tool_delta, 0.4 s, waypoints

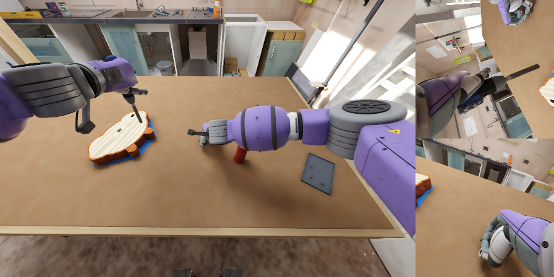R -26 488 391, -29 96 2, 8 0 100, 0, tips 18 39 107, 19 51 108, 7 44 67, -10 42 60. L -261 203 404, -54 33 77, -83 -4 -56, 0, tips 64 -97 79, 21 -40 84, 5 -35 74, -11 -33 67. Base. Head 0 50. Camera 1256, 0 77 64, 100 0 0

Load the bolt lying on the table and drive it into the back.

R503495502490499534500t500503499i500498499m500500500r500500500 L500500500500501500501t500501500i501500495m500499495r500498497 B500500500
